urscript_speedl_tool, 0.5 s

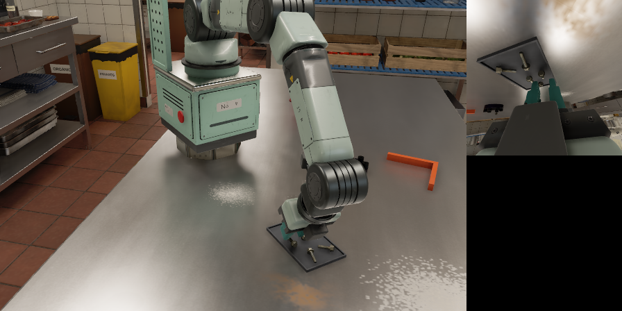R 119 516 671, -18 82 54, -95 0 -31, 21. Camera 1318, 0 46 89, 100 0 0

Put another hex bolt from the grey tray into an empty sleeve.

speedl(in_tool([0.008, -0.001, 0.007, 0.02, 0.00, 0.03]), a=5)
rq_move(197)
